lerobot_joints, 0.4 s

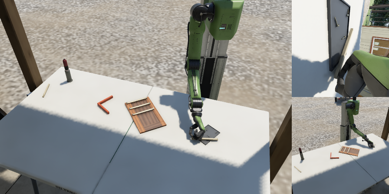R joints 12 3 59 -14 -73, 599 -229 21, 57 -61 -56, 64 75 -17, 0, tips 18 39 106, 19 51 108, 7 43 69, -10 41 61. Torso joints 820. Base. Camera 1573 -523 1197, -76 1 -65, 2 100 -1
{"j1.pos": 12.3, "j2.pos": 2.6, "j3.pos": 58.9, "j4.pos": -14.4, "j5.pos": -73.1, "grip.pos": 0, "thumb_x.pos": 18.2, "thumb_y.pos": 38.8, "thumb_z.pos": 106.3, "index_x.pos": 19.1, "index_y.pos": 51.4, "index_z.pos": 107.8, "middle_x.pos": 6.8, "middle_y.pos": 43.4, "middle_z.pos": 68.6, "ring_x.pos": -10.1, "ring_y.pos": 41.2, "ring_z.pos": 61.0, "t1.pos": 820.4, "forward.pos": 0.0, "left.pos": 0.0, "turn_left.pos": 0.0}

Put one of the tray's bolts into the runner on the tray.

{"j1.pos": 11.2, "j2.pos": 2.6, "j3.pos": 56.0, "j4.pos": -4.2, "j5.pos": -74.4, "grip.pos": 0, "thumb_x.pos": 18.2, "thumb_y.pos": 40.8, "thumb_z.pos": 104.2, "index_x.pos": 19.0, "index_y.pos": 50.0, "index_z.pos": 106.3, "middle_x.pos": 6.7, "middle_y.pos": 43.4, "middle_z.pos": 68.7, "ring_x.pos": -10.0, "ring_y.pos": 40.7, "ring_z.pos": 61.8, "t1.pos": 820.4, "forward.pos": 0.0, "left.pos": 0.0, "turn_left.pos": 0.0}
